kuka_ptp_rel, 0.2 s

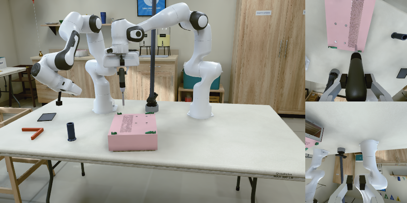R joints -21 10 11 123 9 98 10, 435 -390 238, -71 30 -63, -38 -93 -2, 12. L joints 23 5 29 108 -4 68 75, 422 -93 368, 3 2 -100, 35 -94 -1, 32. Camera 1748 316 617, -94 -17 -29, -17 99 -1

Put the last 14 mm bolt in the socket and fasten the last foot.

R: PTP_REL {A1 -0.15, A2 -0.73, A3 -0.22, A4 0.53, A5 -1.29, A6 -0.22, A7 -0.99}
L: PTP_REL {A1 2.18, A2 1.68, A3 1.48, A4 0.44, A5 -1.12, A6 -1.70, A7 4.15}
L: GRIP(0.3)
